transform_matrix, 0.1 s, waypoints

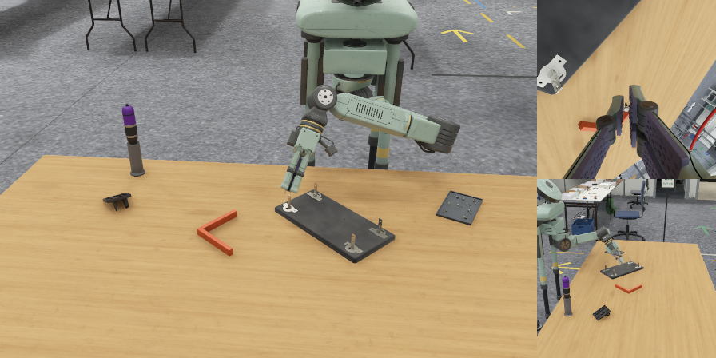R 708 -176 121, 59 -30 -75, 81 16 57, 6. Base. Camera 1841 -113 788, -86 -9 -50, -10 99 -1
matrix: 0.051 0.808 0.587 0.708 0.941 0.159 -0.300 -0.176 -0.335 0.568 -0.752 0.121; gripper: 0.006
base: 0.000 0.000 0.000

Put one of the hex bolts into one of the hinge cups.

matrix: -0.433 0.753 0.495 0.715 0.771 0.594 -0.230 -0.136 -0.467 0.283 -0.838 0.119; gripper: 0.000
